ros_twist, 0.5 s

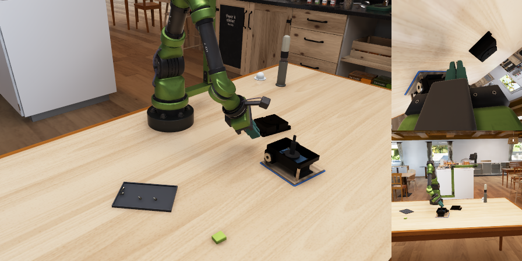R 319 84 55, 9 61 -79, -67 62 40, 6. Camera 875 -647 553, -66 58 -48, 66 75 0

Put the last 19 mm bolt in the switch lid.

twist: {linear: {x: -0.018, y: 0.059, z: -0.004}, angular: {x: 0.12, y: -0.40, z: 0.59}}
gripper: {position: 0.004}
